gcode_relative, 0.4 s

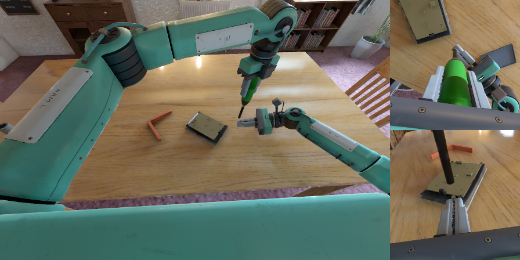R 528 -227 60, 15 94 -30, 99 -16 0, 2. L 533 -216 240, 0 0 -100, 42 -91 0, 35. Base. Head -3 54. Camera 128 -7 584, 58 -3 -81, -5 -100 0

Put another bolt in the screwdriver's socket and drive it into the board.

T1 G91 G1 X0.0 Y0.0 Z0.0 A0.0 B0.0 C0.0 S0.0
T2 G91 G1 X-0.9 Y1.7 Z-7.4 A0.0 B0.0 C0.0 S0.0
